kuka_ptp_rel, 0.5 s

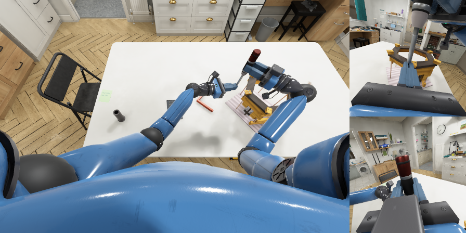R joints 40 16 104 91 -90 -60, 550 -320 378, 64 77 0, 77 -64 1, 29. L joints -35 29 62 81 -45 98, 552 -308 234, 18 -98 -10, -98 -18 0, 2. Torso joints 681. Base. Head 0 64. Camera 92 0 826, 44 0 -90, 0 -100 0

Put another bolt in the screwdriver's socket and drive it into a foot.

R: GRIP(0.0)
L: PTP_REL {A1 0.07, A2 0.03, A3 -0.08, A4 -0.31, A5 -0.13, A6 0.19}
L: GRIP(9.8)
